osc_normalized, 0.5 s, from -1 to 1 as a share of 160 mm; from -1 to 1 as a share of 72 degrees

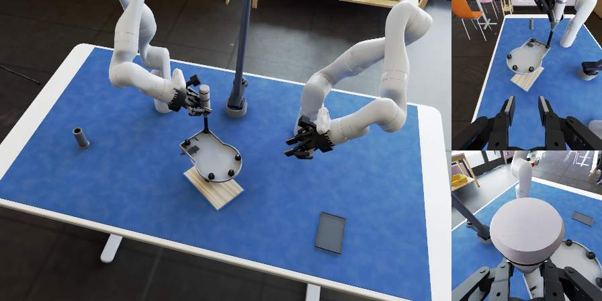R 308 -57 335, -37 68 -64, 87 50 2, 35. L 418 270 350, 0 -72 -70, -100 0 0, 39. Camera 1166 220 1309, -57 -13 -81, -24 97 2

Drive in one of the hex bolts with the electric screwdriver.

[0.001, -0.004, 0.036, 0.000, 0.000, 0.000, 1.00, 0.000, 0.000, 0.000, 0.000, 0.000, 0.000, 0.10]
